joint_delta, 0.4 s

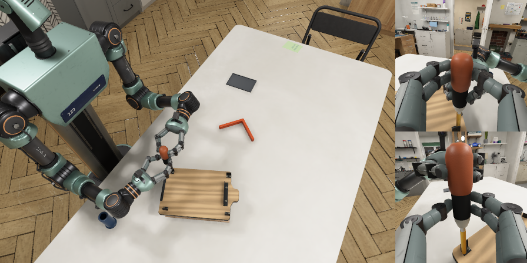R joints 5 2 102 89 -79 18, 487 -20 208, 20 98 0, 98 -20 0, 22, tips 0 -19 145, 12 20 146, -12 20 146. L joints 10 -3 108 80 -84 29, 488 -7 258, 16 -99 -6, -99 -16 1, 27, tips 0 23 145, 12 -22 146, -12 -21 146. Torso joints 671. Base. Camera 869 -334 1088, -32 46 -83, 86 51 -5

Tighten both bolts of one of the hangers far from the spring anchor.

R498501488503499486486t500532482i500474489m500475489 L495501491502501487485t500468484i500526489m500528487 B500500500
